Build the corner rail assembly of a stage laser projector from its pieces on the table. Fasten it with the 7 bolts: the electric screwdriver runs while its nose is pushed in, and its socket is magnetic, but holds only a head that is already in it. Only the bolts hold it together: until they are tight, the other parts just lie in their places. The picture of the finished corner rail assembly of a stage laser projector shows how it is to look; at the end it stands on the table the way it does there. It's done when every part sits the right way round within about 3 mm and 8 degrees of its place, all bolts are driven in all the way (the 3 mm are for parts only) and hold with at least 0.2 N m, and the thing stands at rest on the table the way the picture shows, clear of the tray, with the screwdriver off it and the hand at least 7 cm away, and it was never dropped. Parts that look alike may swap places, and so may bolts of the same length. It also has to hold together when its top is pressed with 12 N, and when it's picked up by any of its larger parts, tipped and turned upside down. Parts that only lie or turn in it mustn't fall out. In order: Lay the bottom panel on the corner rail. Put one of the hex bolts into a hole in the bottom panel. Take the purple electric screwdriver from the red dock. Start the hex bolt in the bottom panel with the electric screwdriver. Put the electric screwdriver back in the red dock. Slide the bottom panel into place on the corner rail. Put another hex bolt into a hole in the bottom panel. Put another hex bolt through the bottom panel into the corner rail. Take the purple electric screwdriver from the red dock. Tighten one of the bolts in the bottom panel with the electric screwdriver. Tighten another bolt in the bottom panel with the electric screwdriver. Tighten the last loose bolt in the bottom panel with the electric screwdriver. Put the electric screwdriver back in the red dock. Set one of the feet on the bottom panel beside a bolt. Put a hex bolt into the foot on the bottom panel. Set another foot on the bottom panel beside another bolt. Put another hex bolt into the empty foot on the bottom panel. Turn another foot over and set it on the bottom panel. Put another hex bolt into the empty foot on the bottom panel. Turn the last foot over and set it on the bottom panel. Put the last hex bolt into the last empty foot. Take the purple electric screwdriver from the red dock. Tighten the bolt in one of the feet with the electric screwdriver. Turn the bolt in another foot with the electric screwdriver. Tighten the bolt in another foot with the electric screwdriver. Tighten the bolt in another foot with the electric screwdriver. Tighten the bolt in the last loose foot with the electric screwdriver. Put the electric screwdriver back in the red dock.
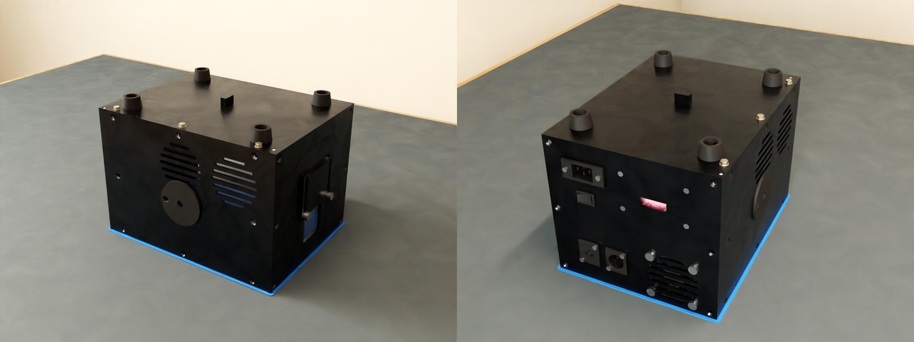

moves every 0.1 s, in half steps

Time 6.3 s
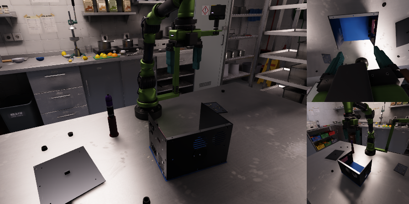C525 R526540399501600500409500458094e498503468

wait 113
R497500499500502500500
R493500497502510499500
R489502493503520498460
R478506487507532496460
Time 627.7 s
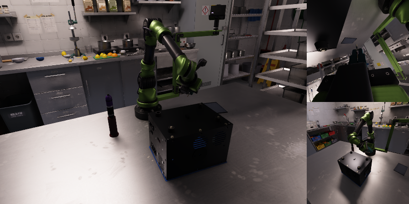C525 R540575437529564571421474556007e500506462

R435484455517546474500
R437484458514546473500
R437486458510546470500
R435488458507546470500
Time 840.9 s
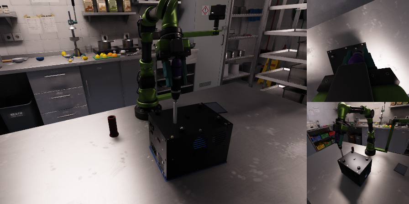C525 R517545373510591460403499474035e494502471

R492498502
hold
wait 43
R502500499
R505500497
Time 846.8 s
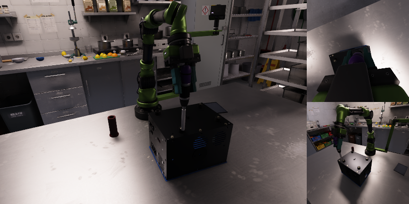C525 R523549368509591460403499474035e497504465

R499500503
hold
R501498502
R501498502
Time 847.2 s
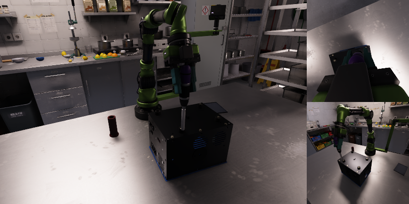C525 R523549369509591460403499474035e496504466

hold
R499498503
hold
hold
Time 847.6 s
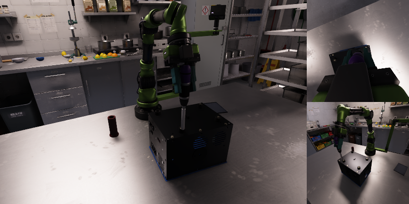C525 R523549369509591460403499474035e496504466

hold
R501500502
hold
hold
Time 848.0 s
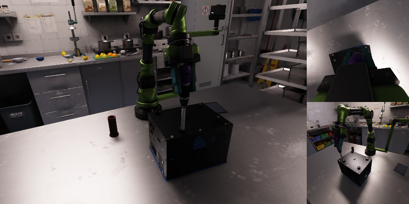C525 R523549369509591460403499474035e496504466

hold
R498498501
hold
hold
R500498500
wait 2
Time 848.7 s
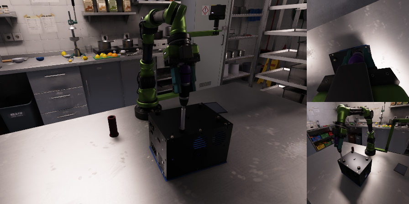C525 R523549369509591460403499474035e496504466

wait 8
R500498500
R499496498
R499494498
R499490498
R498486501
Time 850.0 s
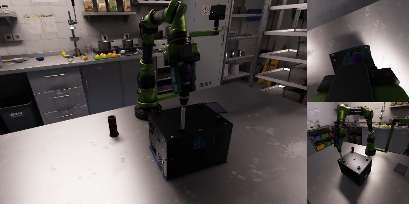C525 R522548369509591460403499474035e496504466

R495484503
R488484507
R482486513
R480490517
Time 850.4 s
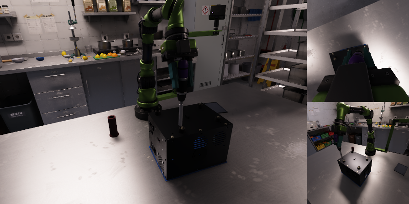C525 R520545370509591460403499474035e496503468

R478494518
R482500516
R484500512
R491502508
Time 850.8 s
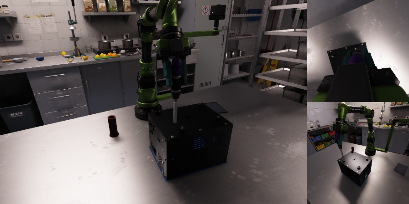C525 R516545374510591460403499474035e494502471

R496500505
hold
hold
R500498500
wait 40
R502498499
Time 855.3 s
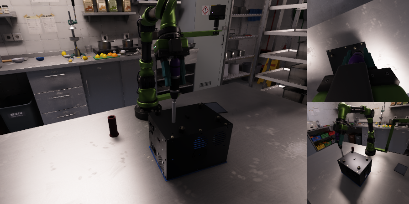C525 R516545374509591460403499474035e494502472

R506500499
R516502495
R525504492
R529506490
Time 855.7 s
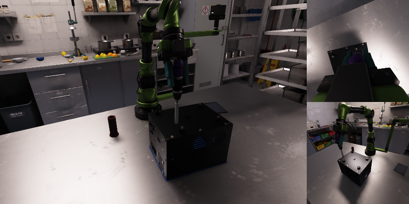C525 R519545373509591460403499474035e495502470

R527508491
R520510495
R508510498
R502508499
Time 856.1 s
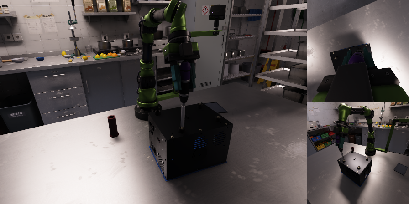C525 R523547372509591460403499474035e496503469

R500506500
R500504500
hold
hold
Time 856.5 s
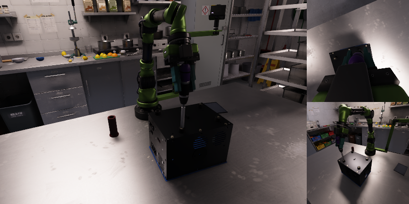C525 R523549372509591460403498474035e496503469

R500502500
hold
hold
hold
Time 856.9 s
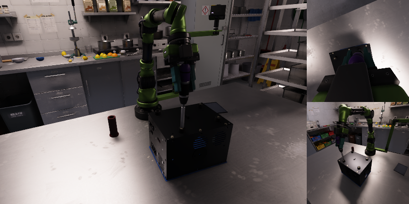C525 R523549372509591460403498474035e496503469

hold
hold
hold
hold
hold
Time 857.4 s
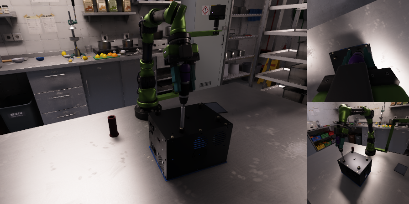C525 R523549372509591460403498474035e496503469

hold
hold
hold
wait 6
R500500500
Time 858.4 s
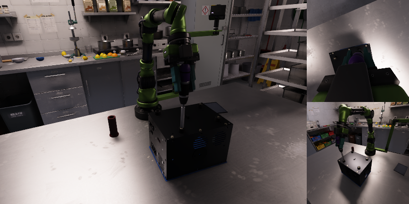C525 R523549372509591460403498474035e496503469

R500498500
R500494500
R500492500
hold
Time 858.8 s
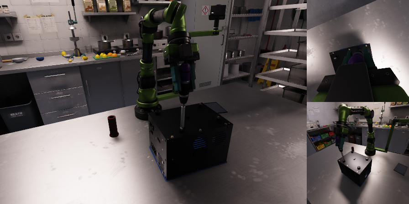C525 R523548372509591460403499474035e496503469

hold
R500502500
R500504500
R500504500
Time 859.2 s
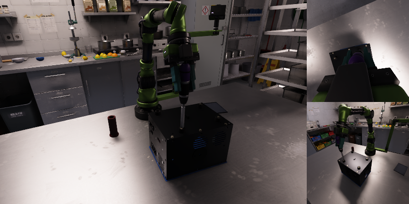C525 R523548372509591460403499474035e496503469

hold
R500502500
hold
hold
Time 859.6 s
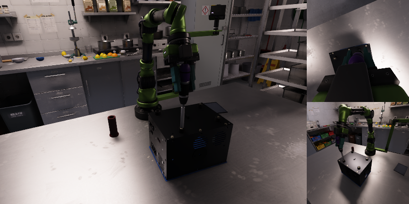C525 R523549372509591460403498474035e496503469

hold
hold
hold
hold
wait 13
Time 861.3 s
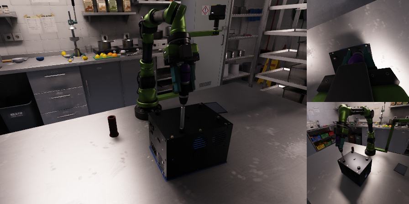C525 R523549372509591460403499474035e496503469

hold
hold
hold
hold
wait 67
